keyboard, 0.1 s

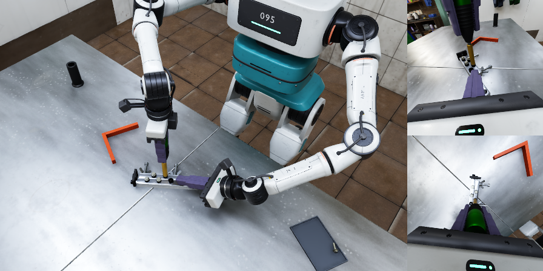R -112 815 626, -2 100 -1, 9 1 100, 36. L -63 928 603, -80 44 41, 45 0 89, 0. Base. Camera 1723, 1 76 65, 100 -1 0

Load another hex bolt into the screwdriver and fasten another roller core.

R> r5 x36
